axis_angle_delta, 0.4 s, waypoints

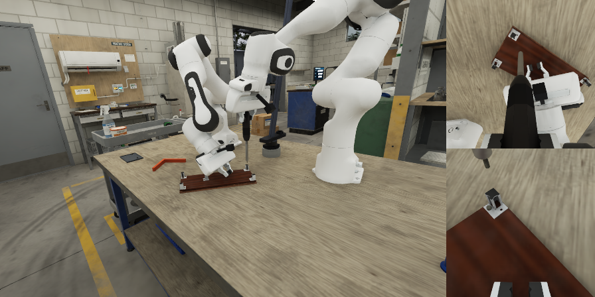R 379 54 802, -18 68 -71, 97 26 0, 14. L 336 131 1033, 1 -27 -96, 100 -1 1, 28. Camera 923 668 1168, -62 -72 -30, -74 67 -7

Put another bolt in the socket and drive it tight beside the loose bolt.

right position: 0.0 0.0 -1.0; rotation: -0.22 -0.42 -0.88 0.3
left position: -0.3 0.6 -4.7; rotation: 0.78 0.50 0.39 0.5; gripper: 0.0
